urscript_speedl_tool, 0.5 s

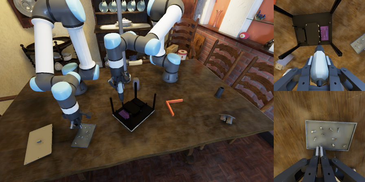R -341 628 416, -3 100 1, -2 1 -100, 2. L -104 468 580, 3 100 1, -75 3 -67, 32. Camera 1446, 0 66 76, 100 0 0

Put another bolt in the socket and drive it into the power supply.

speedl(in_tool([0.000, 0.000, 0.000, 0.00, 0.00, 0.00]), a=5) # right
rq_move(254) # right
speedl(in_tool([0.000, 0.001, 0.005, 0.00, 0.00, 0.00]), a=5) # left
rq_move(188) # left
